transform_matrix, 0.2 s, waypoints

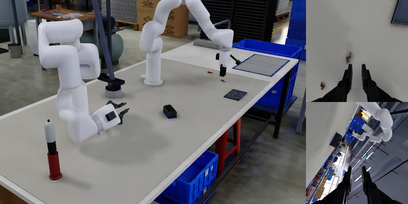R 321 -291 118, 14 98 13, -54 -4 84, 22. L 430 611 77, 0 0 -100, 12 -99 0, 22. Camera 1234 -1351 788, -52 75 -41, 82 58 2
right matrix: -0.829 -0.541 0.138 0.321 0.187 -0.036 0.982 -0.291 -0.527 0.840 0.131 0.118; gripper: 0.022
left matrix: 0.993 0.119 -0.001 0.430 0.119 -0.993 -0.003 0.611 -0.001 0.003 -1.000 0.077; gripper: 0.022

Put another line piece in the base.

left matrix: 0.988 0.152 0.000 0.418 0.152 -0.988 -0.002 0.631 0.000 0.002 -1.000 0.071
